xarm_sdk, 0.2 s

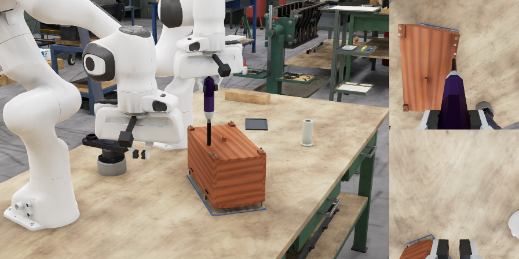R 440 -460 299, 0 0 -100, -96 -29 0, 11. L 426 -88 371, 0 0 -100, -60 -80 0, 28. Camera 1131 -1455 757, -46 83 -32, 88 48 -1
right.set_servo_cartesian([439.5, -459.8, 299.4, -179.9, 0.1, -72.9])
right.set_gripper_position(119)
left.set_servo_cartesian([425.6, -87.7, 371.5, -179.9, 0.1, -36.7])
left.set_gripper_position(297)

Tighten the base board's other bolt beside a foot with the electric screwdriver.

right.set_servo_cartesian([439.5, -459.7, 299.4, -179.9, 0.1, -72.9])
left.set_servo_cartesian([428.8, -91.5, 367.5, -180.0, -0.1, -36.6])
left.set_gripper_position(187)
